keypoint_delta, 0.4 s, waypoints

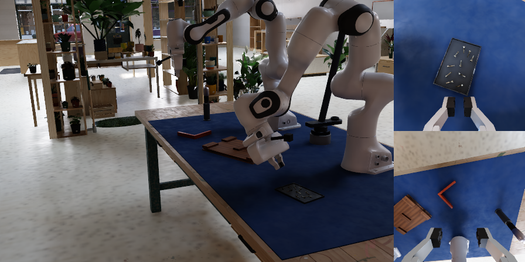R -115 280 2209, 0 100 0, -15 0 99, 50. L 279 518 1412, 45 80 -40, -64 -1 -77, 12. Camera 610, -1 26 97, 100 3 0

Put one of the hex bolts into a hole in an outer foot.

R500500500 L502503494501498498502498497
